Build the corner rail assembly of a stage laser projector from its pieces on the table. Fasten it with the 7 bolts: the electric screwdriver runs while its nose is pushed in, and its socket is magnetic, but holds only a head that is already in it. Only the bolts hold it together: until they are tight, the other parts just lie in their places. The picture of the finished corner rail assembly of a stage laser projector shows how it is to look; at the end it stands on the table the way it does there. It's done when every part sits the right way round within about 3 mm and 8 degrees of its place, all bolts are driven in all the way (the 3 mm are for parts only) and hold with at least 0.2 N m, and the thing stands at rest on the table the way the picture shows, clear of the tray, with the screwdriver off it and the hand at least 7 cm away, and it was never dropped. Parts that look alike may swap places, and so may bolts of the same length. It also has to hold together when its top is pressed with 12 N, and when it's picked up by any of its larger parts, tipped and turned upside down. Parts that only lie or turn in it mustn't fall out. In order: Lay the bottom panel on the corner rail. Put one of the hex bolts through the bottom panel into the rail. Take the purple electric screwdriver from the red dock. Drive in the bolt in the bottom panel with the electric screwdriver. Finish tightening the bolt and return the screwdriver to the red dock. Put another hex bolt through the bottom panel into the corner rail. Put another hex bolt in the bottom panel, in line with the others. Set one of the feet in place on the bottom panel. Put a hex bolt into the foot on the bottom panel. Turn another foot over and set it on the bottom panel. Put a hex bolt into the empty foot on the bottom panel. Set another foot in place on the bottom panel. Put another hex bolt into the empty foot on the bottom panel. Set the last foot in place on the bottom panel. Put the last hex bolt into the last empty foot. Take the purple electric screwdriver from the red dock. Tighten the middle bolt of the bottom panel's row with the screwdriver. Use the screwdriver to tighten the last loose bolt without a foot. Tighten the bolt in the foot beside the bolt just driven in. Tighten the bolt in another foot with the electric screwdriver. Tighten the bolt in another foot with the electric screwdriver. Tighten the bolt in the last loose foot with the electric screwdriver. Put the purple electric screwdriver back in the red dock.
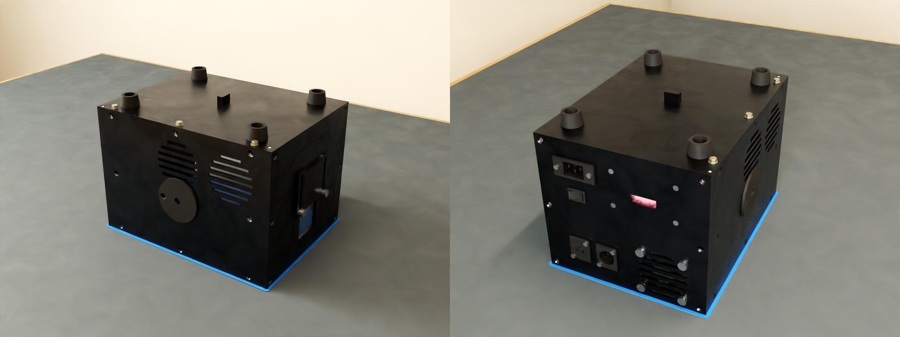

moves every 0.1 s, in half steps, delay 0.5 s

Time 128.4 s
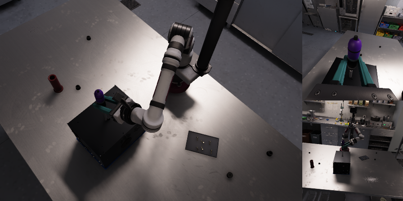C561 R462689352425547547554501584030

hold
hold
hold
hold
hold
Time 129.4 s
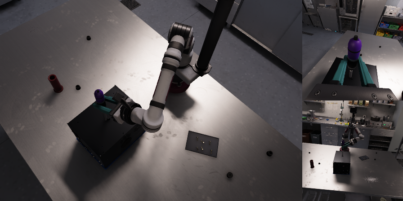C561 R462689352425547547554501584030

hold
hold
hold
hold
hold
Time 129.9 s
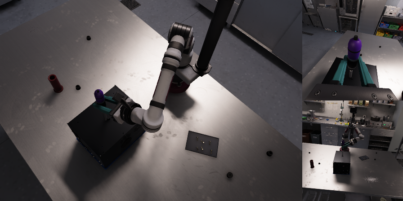C561 R462689352425547547554501584030

hold
hold
hold
hold
hold
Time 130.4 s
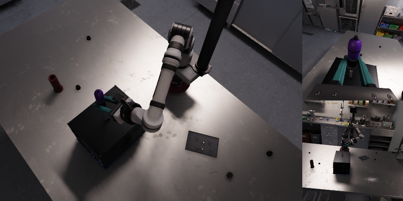C561 R462689352425547547554501584030

hold
hold
hold
hold
hold
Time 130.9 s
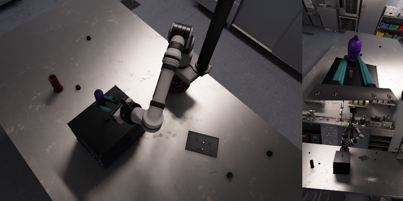C561 R462689352425547547554501584030

hold
hold
hold
hold
hold
